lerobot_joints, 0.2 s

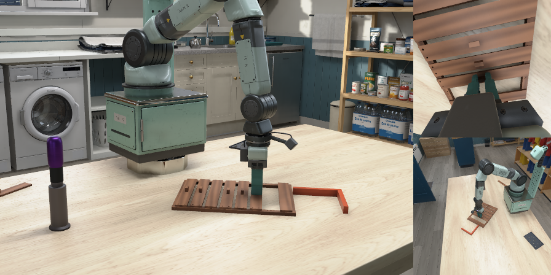R joints -10 54 1 114 -3 11 148, 413 52 790, 0 1 -100, -72 69 0, 17. Camera 1345 -839 1243, -77 59 -24, 61 79 1
{"j1.pos": -9.8, "j2.pos": 54.3, "j3.pos": 1.3, "j4.pos": 114.3, "j5.pos": -2.9, "j6.pos": 11.1, "j7.pos": 147.9, "grip.pos": 18}

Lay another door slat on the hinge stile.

{"j1.pos": -9.9, "j2.pos": 54.3, "j3.pos": 1.3, "j4.pos": 114.3, "j5.pos": -2.9, "j6.pos": 11.1, "j7.pos": 147.9, "grip.pos": 33}
